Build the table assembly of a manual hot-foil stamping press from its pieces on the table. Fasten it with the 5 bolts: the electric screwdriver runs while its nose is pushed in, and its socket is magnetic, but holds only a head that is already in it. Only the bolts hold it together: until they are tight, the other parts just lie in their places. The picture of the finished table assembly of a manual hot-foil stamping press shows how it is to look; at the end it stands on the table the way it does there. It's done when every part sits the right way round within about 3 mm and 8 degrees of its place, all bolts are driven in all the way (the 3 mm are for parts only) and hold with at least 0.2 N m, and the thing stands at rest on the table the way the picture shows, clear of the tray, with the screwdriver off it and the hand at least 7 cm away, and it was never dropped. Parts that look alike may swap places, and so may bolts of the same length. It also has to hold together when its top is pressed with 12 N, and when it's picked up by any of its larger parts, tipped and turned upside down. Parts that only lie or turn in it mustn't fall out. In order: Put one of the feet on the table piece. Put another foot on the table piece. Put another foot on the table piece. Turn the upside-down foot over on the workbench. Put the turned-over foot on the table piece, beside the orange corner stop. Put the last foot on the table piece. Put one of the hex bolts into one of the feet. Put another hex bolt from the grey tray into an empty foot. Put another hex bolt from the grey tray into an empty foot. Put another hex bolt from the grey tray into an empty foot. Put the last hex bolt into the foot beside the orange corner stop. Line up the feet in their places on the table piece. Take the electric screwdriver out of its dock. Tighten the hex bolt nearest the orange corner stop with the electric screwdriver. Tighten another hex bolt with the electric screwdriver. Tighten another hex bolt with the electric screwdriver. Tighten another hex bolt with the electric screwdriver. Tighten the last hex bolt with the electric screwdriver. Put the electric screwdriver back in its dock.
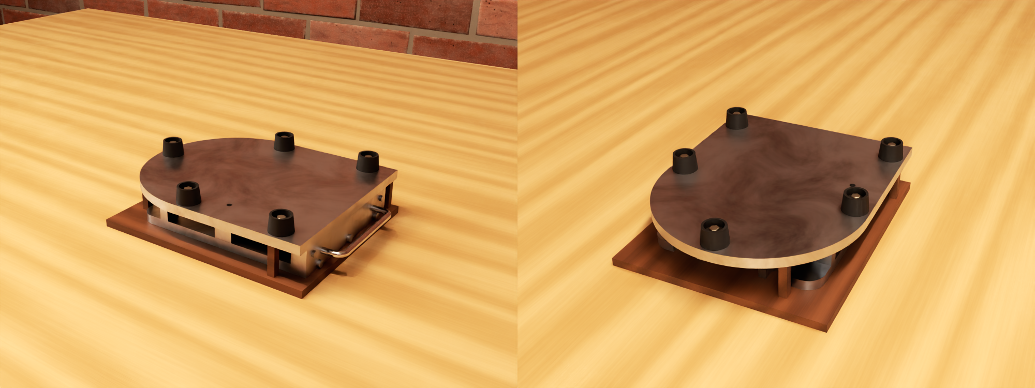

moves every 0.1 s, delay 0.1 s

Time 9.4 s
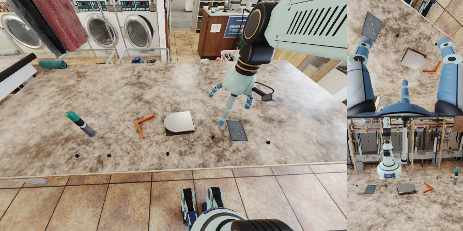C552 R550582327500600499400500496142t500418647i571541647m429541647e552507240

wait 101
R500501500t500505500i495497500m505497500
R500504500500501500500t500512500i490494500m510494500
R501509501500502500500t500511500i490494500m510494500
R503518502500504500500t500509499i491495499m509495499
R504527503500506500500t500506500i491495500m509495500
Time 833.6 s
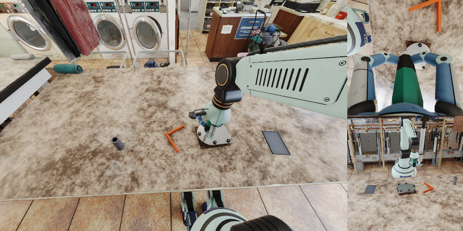C551 R531601317498600500521501598028t500478632i520509633m481512631e555505241

R450498504500483501500
R451498505500483501500
R450499505500482501500
R450499506500482501500
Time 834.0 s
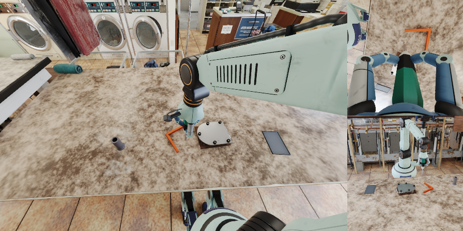C551 R509601319498600499496501600028t500478632i520509633m481512631e552507251

R450498506499483501500
R450498505499483501500
R449498505500483501500
R449497505500483501500
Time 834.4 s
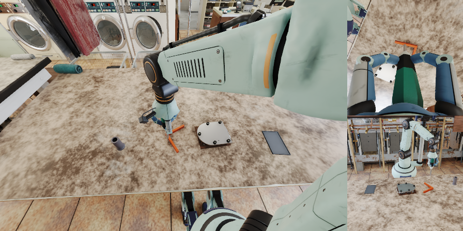C551 R487600321499600498470502595028t500478632i520509633m482512631e542510262

R449497505500483501500
R449498505500483501500
R450499504500484501500
R449499504500485502500
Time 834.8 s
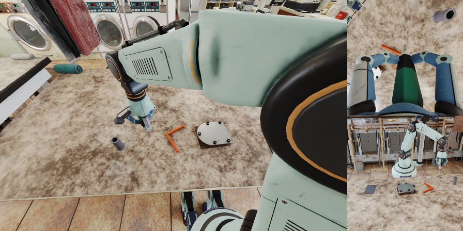C551 R465600323499600497447502585028t500478632i520509633m482512631e528517270

R450501504500488502500
R451503505500492501500
R453503505500496500500
R456501504
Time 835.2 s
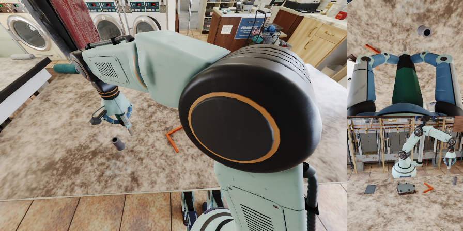C551 R443601325499600496434502575028t500478632i520509633m482512631e512527277

R463501504
R471501503
R479500503
R485500502
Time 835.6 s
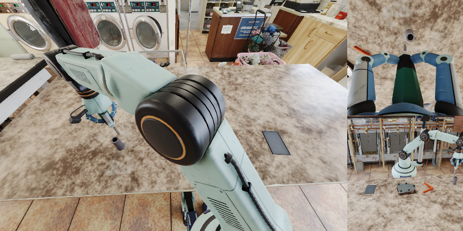C551 R428601327499600496434502575028t500478632i520509633m482512631e501537280

R491500501
R495499500
R498499500
hold
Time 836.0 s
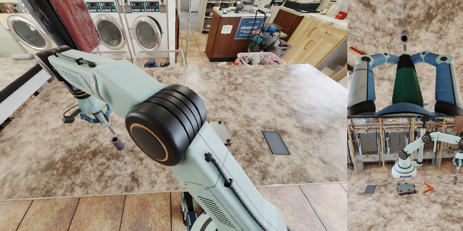C551 R425602327499600497434502575028t500478632i520509633m482512631e498540280

R501499500500500501500
hold
hold
hold
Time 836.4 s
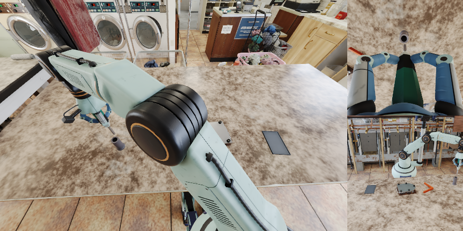C551 R425602327498600497434501575028t500478632i520509633m482512631e499539280

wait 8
R500500499
R499502497
R499504494
R499507492500500499500
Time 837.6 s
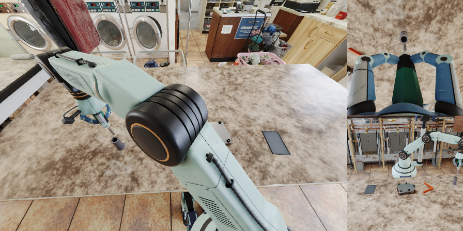C551 R424603326498600497434501575028t500478632i520509633m482512631e499539280

R499508492
R498507493
R499504495
R500502496
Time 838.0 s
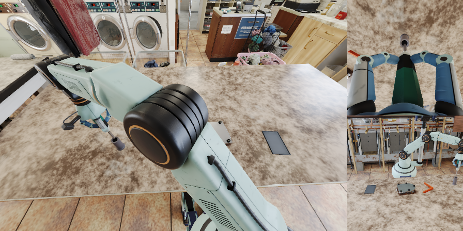C551 R424606323499600497434502575028t500478632i520509633m482512631e499538279

hold
hold
R500499500
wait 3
R500500500
R500502500
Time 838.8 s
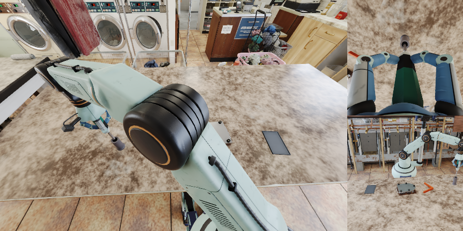C551 R424607323499600496434502575028t500478632i520509633m482512631e499538279

R500504499i473487478
R500505499
R500505499
R501504500
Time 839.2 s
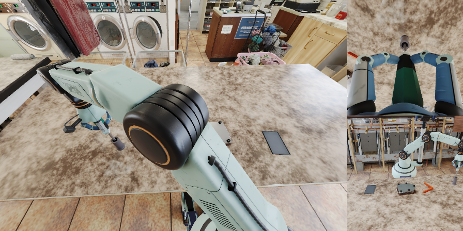C551 R424609322499600496434502575028t500478632i520509633m481512631e498538279

R501504500
R500504500
R500505500
R500505500
